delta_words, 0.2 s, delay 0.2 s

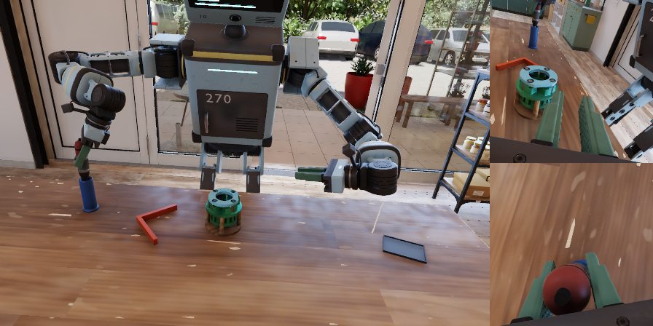R -470 435 857, -45 87 -21, -41 0 91, 32. L 179 406 784, -89 20 40, 40 -3 91, 18. Base. Camera 609, 2 44 90, 100 -5 0

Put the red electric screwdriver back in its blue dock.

R right 1 down 7 tipaway 0 close 31 L right 0 B500500500
